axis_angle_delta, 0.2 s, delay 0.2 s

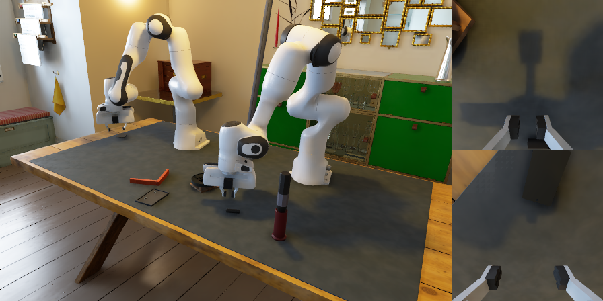R 261 -699 89, 0 1 -100, -78 63 1, 65. L 445 177 34, 0 -1 -100, -45 89 -1, 20. Camera 1394 771 633, -79 -51 -35, -55 83 3

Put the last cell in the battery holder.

right position: -5.9 -4.7 -1.7; rotation: -0.02 0.02 -1.00 16.6; gripper: 6.8
left position: 0.0 0.0 0.0; rotation: 0.60 0.23 -0.77 0.2
